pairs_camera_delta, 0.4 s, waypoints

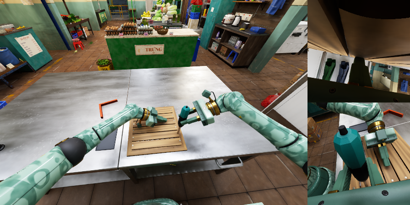R 136 78 486, -87 39 30, -7 -70 71, 32. L 67 108 631, 87 29 41, -9 -70 70, 0. Base. Head -6 45. Camera 562, 0 -71 -71

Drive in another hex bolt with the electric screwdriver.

R: position x=+0 y=+4 z=+4 rotation rx=+0.1 ry=+0.3 rz=-0.3 grip=-10 | L: position x=+0 y=+1 z=+2 rotation rx=-0.1 ry=-0.2 rz=+0.2 | base forward=+0 left=+0 turn_left=+0.0
